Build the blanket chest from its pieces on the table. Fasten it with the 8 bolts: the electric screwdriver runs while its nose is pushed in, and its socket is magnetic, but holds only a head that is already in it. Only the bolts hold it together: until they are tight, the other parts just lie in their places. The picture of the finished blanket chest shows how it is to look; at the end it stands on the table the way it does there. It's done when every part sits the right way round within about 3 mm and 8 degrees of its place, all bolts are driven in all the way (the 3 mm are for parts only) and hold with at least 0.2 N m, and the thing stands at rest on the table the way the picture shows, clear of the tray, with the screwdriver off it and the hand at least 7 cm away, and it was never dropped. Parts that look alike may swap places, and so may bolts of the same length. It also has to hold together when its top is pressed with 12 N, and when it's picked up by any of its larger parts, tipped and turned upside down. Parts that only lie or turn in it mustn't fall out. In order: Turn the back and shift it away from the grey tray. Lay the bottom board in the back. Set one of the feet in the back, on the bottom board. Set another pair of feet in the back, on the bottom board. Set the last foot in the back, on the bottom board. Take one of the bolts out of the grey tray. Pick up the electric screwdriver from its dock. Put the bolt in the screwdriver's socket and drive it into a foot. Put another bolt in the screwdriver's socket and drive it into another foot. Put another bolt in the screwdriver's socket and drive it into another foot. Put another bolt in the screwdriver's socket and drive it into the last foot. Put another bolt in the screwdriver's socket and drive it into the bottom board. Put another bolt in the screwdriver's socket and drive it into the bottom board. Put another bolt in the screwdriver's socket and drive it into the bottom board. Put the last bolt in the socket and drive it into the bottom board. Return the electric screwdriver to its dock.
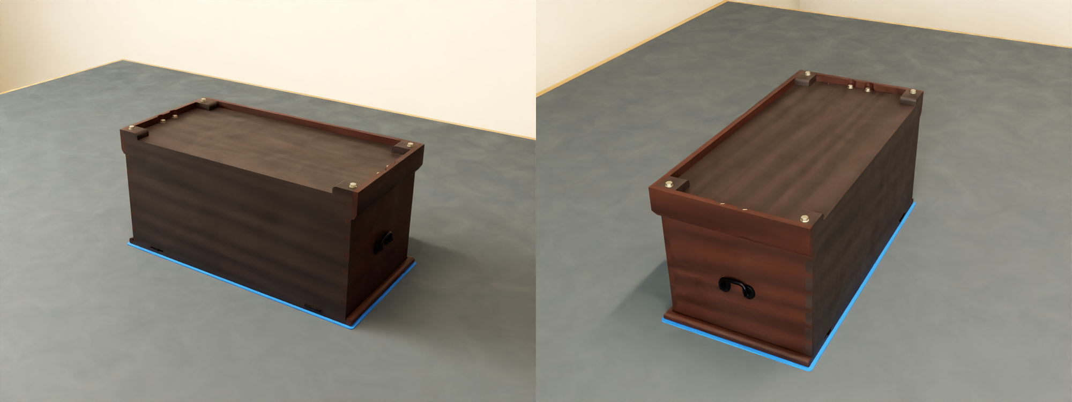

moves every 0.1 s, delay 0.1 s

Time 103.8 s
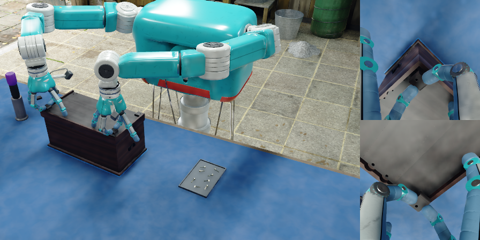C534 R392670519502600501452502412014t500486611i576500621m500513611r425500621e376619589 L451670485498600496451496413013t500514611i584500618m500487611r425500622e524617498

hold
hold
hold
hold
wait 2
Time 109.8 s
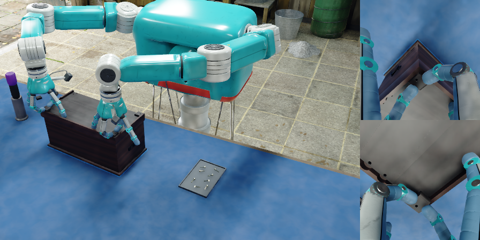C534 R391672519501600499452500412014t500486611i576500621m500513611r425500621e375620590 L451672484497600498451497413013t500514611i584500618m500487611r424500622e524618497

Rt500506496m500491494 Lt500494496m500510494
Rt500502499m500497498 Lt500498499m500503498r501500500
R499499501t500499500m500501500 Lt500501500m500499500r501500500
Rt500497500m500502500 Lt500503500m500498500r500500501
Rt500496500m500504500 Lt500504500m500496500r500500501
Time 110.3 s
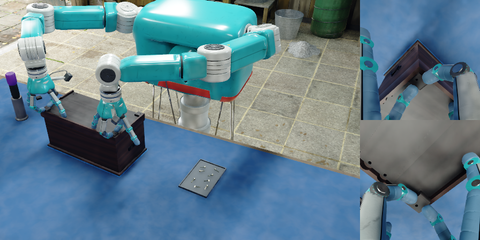C534 R390672519501600499452500412014t500486611i576500621m500513611r425500621e375620590 L451672484497600498451497413014t500514611i584500618m500487611r424500622e524618497

Rt500493500i503500499m500507500r496500498 Lt500507500i502500499m500493500r497500498
Ri512500493m500508500r490500495 L500498501i505500496m500493500r492500495
Rr485500491 Li508500494r484500489
Ri513500492r486500491 Li508500493r485500490
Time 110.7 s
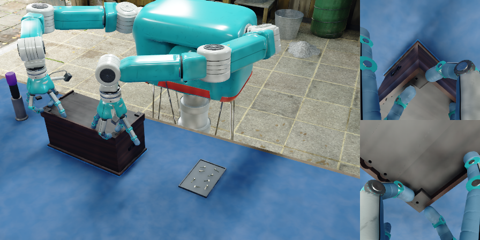C534 R390672519501600499452500412026t500480611i580500620m500519611r422500620e375620590 L451672484497600498451497413025t500520611i586500617m500481611r421500621e524618497

Ri509500494 Li507500494r488500492
Ri507500495r494500496 Li505500495r493500495
Ri505500496r496500497
Rr496500497
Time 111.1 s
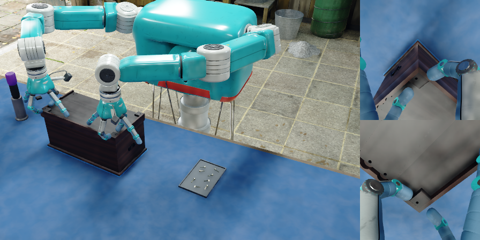C534 R390672519501600499452500412031t500478611i593500612m500522611r408500612e375620590 L451672484497600498451497413029t500521611i594500610m500479611r406500610e524618497

hold
Li500500501r499500499
Rr499500499
Li501500500
hold
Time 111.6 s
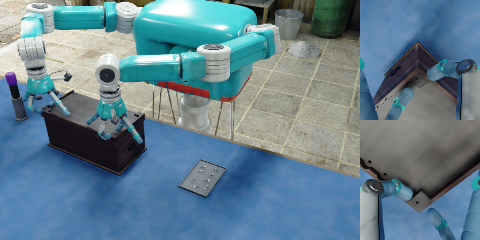C534 R390672519501600499452500412031t500478611i596500609m500522611r404500609e375620590 L451672484497600498451497413030t500522611i596500608m500479611r405500610e524618497

hold
hold
hold
hold
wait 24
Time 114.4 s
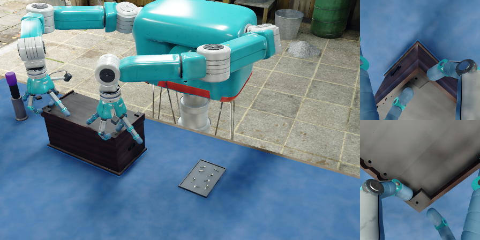C534 R390672519501600499452500412031t500478611i596500609m500522611r404500608e375620590 L451672484497600498451497413030t500522611i596500609m500479611r405500610e524618497

hold
hold
hold
hold
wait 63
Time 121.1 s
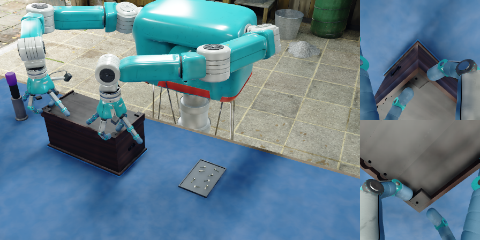C534 R390672519501600499452500412031t500478611i596500609m500522611r404500608e375620590 L451672484497600498451497413030t500522611i596500609m500479611r405500610e524618497

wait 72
R500498501 L501498501
R500495501 L501496501
R500491501 L502492500
R500486502499499500500 L505487499
R499480506499498500500 L510483498500501500500
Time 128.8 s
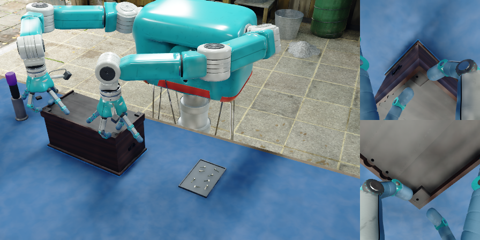C534 R390670519501600499452500412031t500478611i596500609m500522611r404500608e375619590 L451670484497600498451497413030t500522611i596500609m500479611r405500610e524618497

R495474513500496500500e498486512 L519480496500503499500
R491470521500492500500 L529478494500505499500
R487471529500489500500 L539478492500507500500
R483474536500486501500 L545480490500508500500
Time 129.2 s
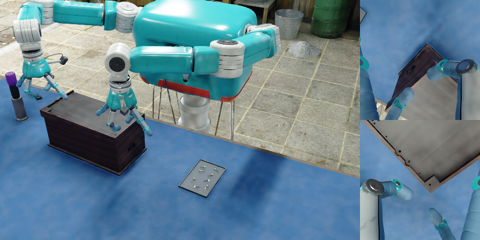C534 R386657527501600498462499407031t500478611i596500609m500522611r404500608e374613599 L464661481498600498445497417030t500522611i596500609m500479611r405500610e537611490

R480481542501483501500 L548483488501508499500
R479488546501482500500 L549485488501508499500
R478495547500481500500 L550487488500508499500
R478500548500481500500 L550488488500508499500
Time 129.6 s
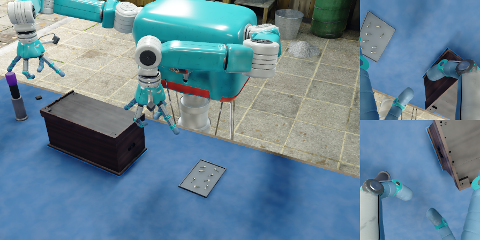C534 R378652544501600499485499401031t500478611i596500609m500522611r404500608e372610613 L482655476498600499436498423030t500522611i596500609m500479611r405500610e553609484

R478505548501481500500 L551488488501508499500
R479509547501481500500 L551489488501509499500
R480513546500482501500 L551490488500509499500
R481517545500482501500 L551490488500508499500
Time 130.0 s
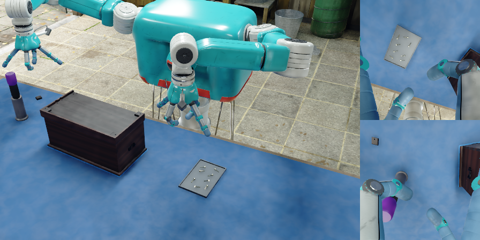C534 R367657567500600499517499401031t500478611i596500609m500522611r404500608e376607639 L508650469499600499425499434030t500522611i596500609m500479611r405500610e579607483

R481521543501483500500 L551491487501508499500
R481525540501484500500 L550492487501508499500
R482530537500485500500 L547492488500508499500
R484535534500486500500 L542492490500507500500
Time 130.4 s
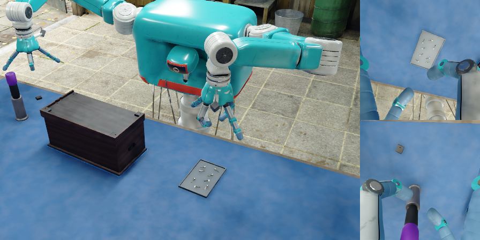C534 R359669585501600500541500409031t500478611i596500609m500522611r404500608e383603652 L529647464500600500418500443030t500522611i596500609m500479611r405500610e597607486

R487539529500488500500 L533494492500506500500
R489542524500491501500 L523496494500504499500e516496508
R492543518500493501500 L513497496500502499500
R495541513500495500500 L506497499500501500500
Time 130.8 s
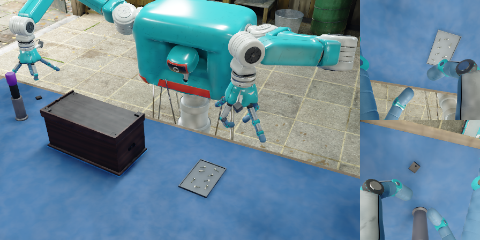C534 R354685595500600500553500415031t500478611i596500609m500522611r404500608e384602654 L540646461500600500414500449030t500522611i596500609m500479611r405500610e604607490

R497535508500497500500
R498526504
R499516502
R500508501
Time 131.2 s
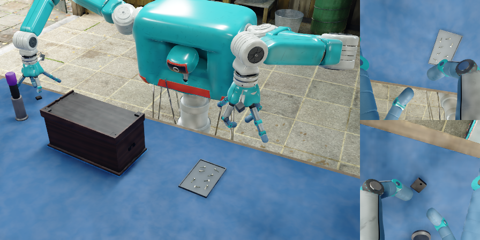C534 R353699597501600500556500417031t500478611i596500609m500522611r404500608e381605651 L541646461500600500414500449030t500522611i596500609m500479611r405500610e606606490

R500502501500499500500
hold
hold
hold
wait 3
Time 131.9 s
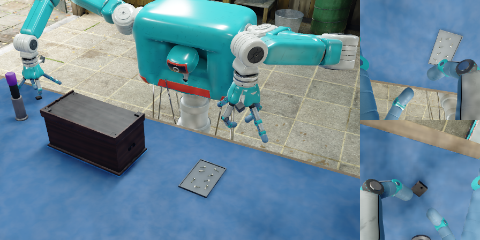C534 R353701598501600500557500418031t500478611i596500609m500522611r404500608e380606651 L541646461500600500414500449030t500522611i596500609m500479611r405500610e606606490

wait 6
Lt500502501i499500500m500498501r499500499
Lt500511508i495500504m500489508r504500503
Lt500528514i487500509m500470514r513500509
Lt500541512i482500511m500460512r519500512
Lt500539505i484500509m500462506r517500509
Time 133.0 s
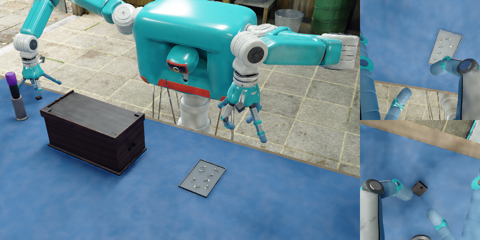C534 R353701598501600500557500418031t500478611i596500609m500522611r404500608e380606651 L541646461500600500414500449049t500532619i589500614m500469619r410500614e606606490

Lt500526499i490500504m500473499r510500504
Lt500513497i497500500m500485497r503500500
Lt500505499i501500498m500493498r499500498
Li503500497r497500497
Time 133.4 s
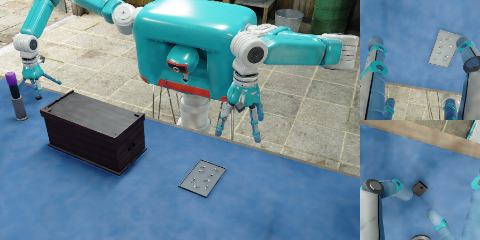C534 R353701598501600500557500418031t500478611i596500609m500522611r404500608e380606651 L541646461500600500414500449126t500571623i570500626m500429624r431500626e606606490

hold
hold
Lr497500498
Li502500499
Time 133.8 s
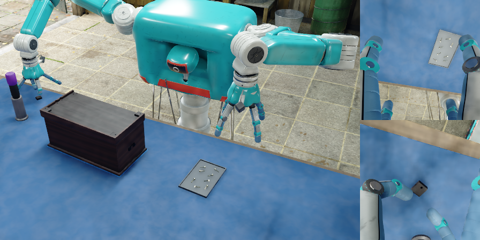C534 R353701598501600500557500418031t500478611i596500609m500522611r404500608e380606651 L541646461500600500414500449126t500573623i571500624m500427623r429500624e606606490

hold
R500500500 L500499500t500497500i496500500m500504500r504500500
R500505501500499500500 L498503501t500489500i489500500m500511500r511500500
R500510502500497501500 L495508503500501500500t500496501i493500502m500506502r506500502
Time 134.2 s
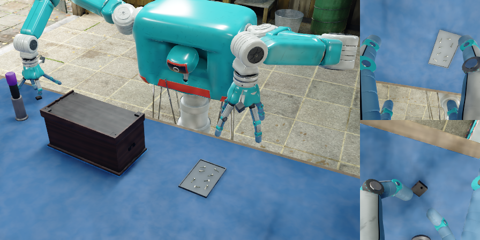C534 R353702597501600500557500418031t500478611i596500609m500522611r404500608e380606651 L540646461500600500414500449126t500571624i571500623m500429623r429500623e605606490

R499513501500497501500 L490515505500502500500t500491502i485500503m500514503r514500503
R499514501500498500500t500503500m500497500 L486523506500502500500t500485502i477500503m500523503r523500503
R500512501t500505500m500496500 L482531508500503500500t500483502i475500502m500525502r525500502
R500508500m500496500 L479536510500504500500t500487500i481500500m500519500r519500500
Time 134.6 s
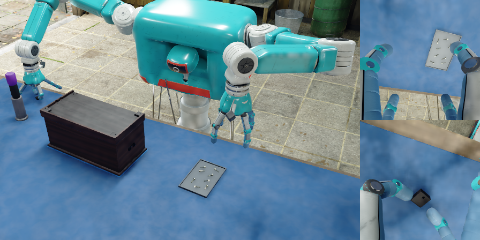C534 R353708598500600500560500420029t500479611i596500609m500521611r404500608e379609649 L535655463500600500413500451096t500557626i552500626m500448627r448500627e603609488

R500503500t500504500m500495500 L477538510500504500500t500491499i487500498m500513498r513500498
Rt500503500m500495500 L476539510500504500500t500510497i517500497m500483497r483500497
Rt500503501 L477538510500504500500t500514497i523500497m500478497r478500497
R500500501t500503501m500496501 L479537510500504500500t500514498
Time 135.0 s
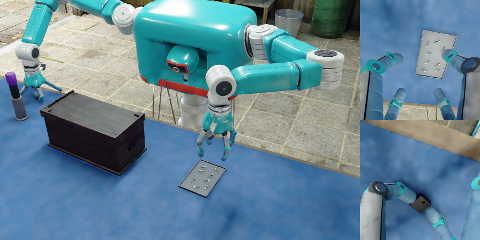C534 R353710598500600500560500420019t500484611i596500609m500516611r404500608e378610648 L525673467501600500410501457083t500552625i544500625m500455626r455500626e597617484

Rt500504500m500498500 L482531509500503501500
Rt500501498m500496497r501500501 L485524507500502501500
Rt500504496i497500503m500491494r504500503 L489516504500502500500
R501500500t500507494i494500505m500486490r505500504 L494509502
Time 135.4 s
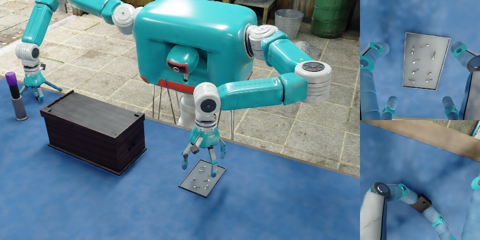C534 R353710598500600500560500420015t500486610i596500609m500514610r405500609e378610648 L517687470500600501408501461109t500562623i561500623m500439623r439500623e588626481

R501498500i493500505m500488492r505500504 L498503501
R501497501i494500505m500488493r505500504 L500499501
R500493501i495500504r505500504
R500488501i494500504r505500504
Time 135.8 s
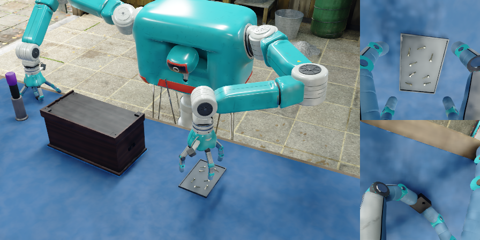C534 R353710598500600500560500420015t500486610i590500614m500514610r408500612e378610648 L516688471500600501408501462109t500562623i562500623m500439623r439500623e588626481

R500487500m500488492r506500504
R501489500i497500502r506500504
Ri496500502r506500504
R500497501i495500503r506500503
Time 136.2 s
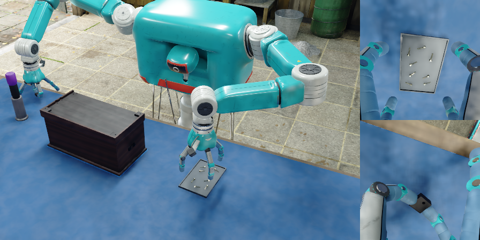C534 R353705598500600500560500420014t500486610i584500618m500513610r415500617e379608649 L517688471500600501408501462109t500562623i562500623m500439623r439500623e588626481

Ri496500502r506500503
Ri497500502r506500503
Ri498500501r505500503
Ri498500501
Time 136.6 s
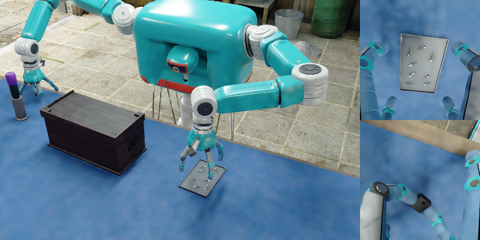C534 R353705598500600500560500420014t500486610i580500620m500513610r421500620e379608649 L517688471500600501408501462109t500562623i562500623m500439623r439500623e588626481

Ri499500500
Ri499500500
Ri499500500
Ri498500501
Ri498500501
Ri498500501
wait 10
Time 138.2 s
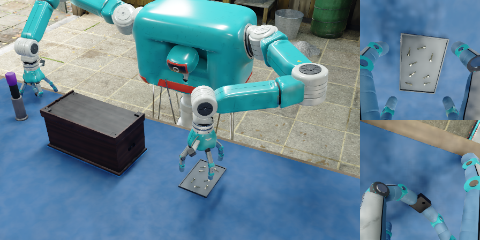C534 R353705598500600500560500420014t500486610i576500622m500513610r424500622e379608649 L517688471500600501408501462109t500562623i562500623m500439623r439500623e588626481

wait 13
R500497500 Lt500494500i494500500m500505500r505500500
R501493500 L500499500500501500500t500487500i487500500m500512500r512500500
R501488500 L500500499
R501479500500499500500 L502501499500502500500i488500500m500512500r512500500
R501470499500498500500 L503502499500503500500t500496500i488500500m500512500r512500500
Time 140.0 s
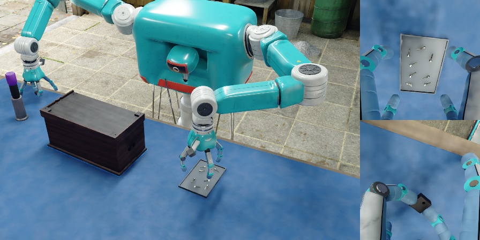C534 R353703598500600500560500420014t500486610i576500622m500513610r424500622e380607650 L516688470500600501407501462091t500551623i552500623m500447623r447500623e588626481

R503461498499497500500e510491513 L503503498499504500500t500497500i488500500m500512500r512500500e502498500
R504454497499496500500 L503503497499505500500t500495500i488500500m500512500r512500500
R506451495500493500500 L503503498500505500500t500493500i488500500m500512500r512500500
R509451493500491499500 L503504498500505500500t500491500i488500500m500512500r512500500
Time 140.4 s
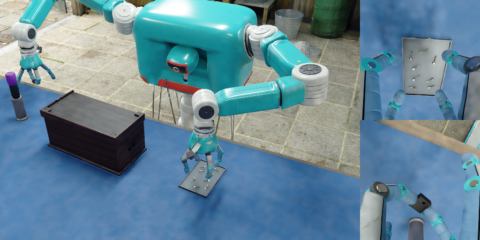C534 R354687597500600499564500423014t500486610i576500622m500513610r424500622e384603655 L518690469500600500405500468073t500547623i539500623m500460623r460500623e588626481

R512451490500488499500 L503503497500504501500t500488500i488500500m500512500r512500500
R515452488500485499500 L503503498500504501500t500488500i488500500m500512500r512500500
R519455484500482499500 L503503498500504500500t500487500i489500500m500511500r511500500
R522458480499478499500 L502502498500504500500t500487500i495500500m500506500r506500500
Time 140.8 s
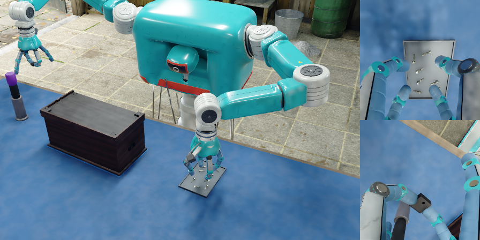C534 R360664591501600499579499438014t500486610i576500622m500513610r424500622e387600658 L519693468500600500403500475044t500533623i525500623m500475624r475500624e589628481

R525462476499474499500 L502502498500504500500t500490500i497500500
R528467474499471499500 L503502498500503500500t500495498i492500497m500508497r508500497
R531474472499468499500 L503502498500503500500t500492496i484500493m500516493r516500493
R533480470498466500500 L502502498500503500500t500488494i478500489m500522489r522500489
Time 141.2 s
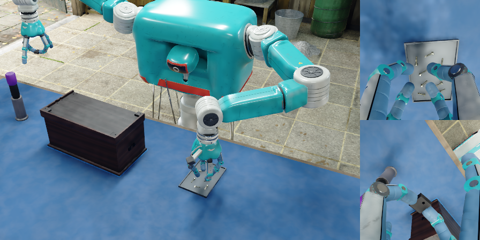C534 R371649580502600499597497475014t500486610i576500622m500513610r424500622e382602651 L520695467500600500402500481026t500521623i518500622m500482622r482500622e590628481

R535488468498465500500 L502502499500503500500t500489495
R536495467498464499500 L502501499i490500495m500510495r510500495
R535502467498463499500 L501500499500502500500t500507505i513500506m500488506r487500506
R534508468497464499500 Lt500507505
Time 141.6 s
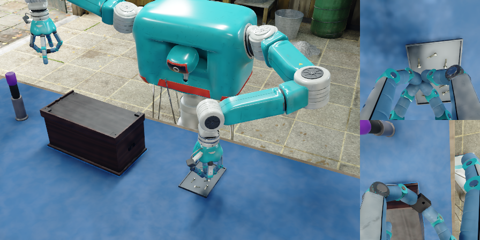C534 R385645568503600498597497522014t500486610i576500622m500513610r424500622e377604640 L521696466500600501401500484005t500511618i506500617m500493618r494500617e590629481

R533516470497466499500 Lt500507504
R531522472497468500500e493510464 L501498500t500503502
R527527476498472500500
R523530480498477500500
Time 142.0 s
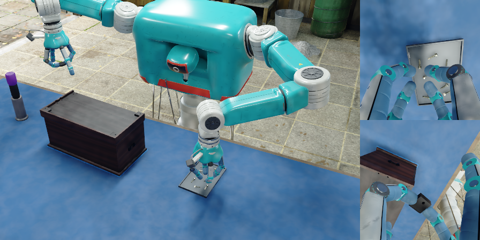C534 R399652554506600497572498569014t500486610i576500622m500513610r424500622e372609623 L521696466500600501401500485023t500518623i518500622m500482623r482500623e590629481

R517531486498484500500
R511528492498489500500 L500498501
R506521496499494500500
R503515499500497500500
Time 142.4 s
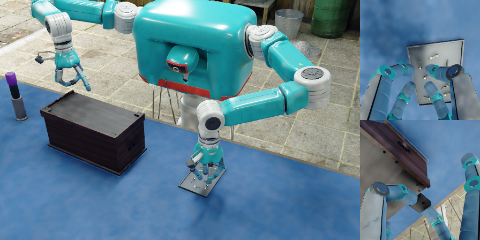C534 R407667547507600496550500586014t500486610i576500622m500513610r424500622e371616613 L521696466500600501401500485024t500519623i518500623m500481623r481500623e590629481

R501509500499499500500
R501504500t500507496
hold
hold
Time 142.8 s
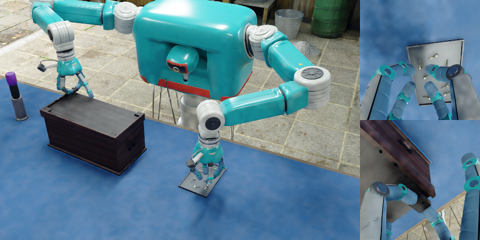C534 R408671546507600496549500587014t500486610i576500622m500513610r424500622e370618613 L521696466500600501401500485024t500519623i518500623m500481623r481500623e590629481

R500498501
hold
hold
hold
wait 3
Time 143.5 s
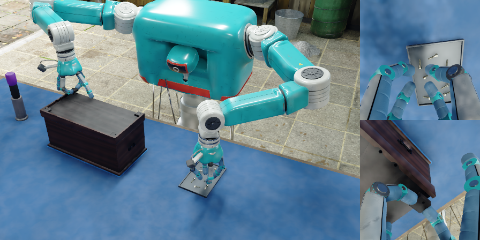C534 R408671546507600496549500587014t500486610i576500622m500513610r424500622e370618613 L521696466500600501401500485024t500519623i518500623m500481623r481500623e590629481

hold
hold
hold
hold
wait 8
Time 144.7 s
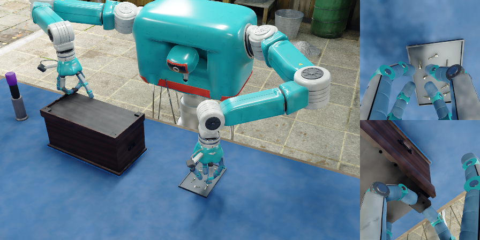C534 R408671546507600496549501587014t500486610i576500622m500513610r424500622e370618613 L521696466500600501401500485024t500519623i518500623m500481623r481500623e590629481

hold
hold
hold
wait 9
R500499501 L499503499499499500500
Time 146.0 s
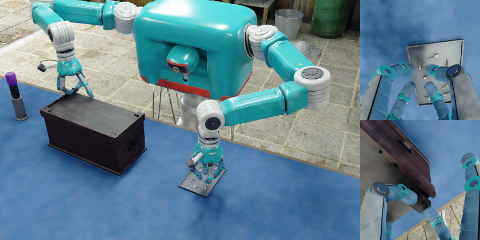C534 R408671546507600496549500587014t500486610i576500622m500513610r424500622e370618613 L521696466500600501401500485024t500519623i518500623m500481623r481500623e590629481

R500500501 L497509497499498500500
R500501502 L496514495500498500500
R501502502 L496517495500498500500
R500502501 L498515497
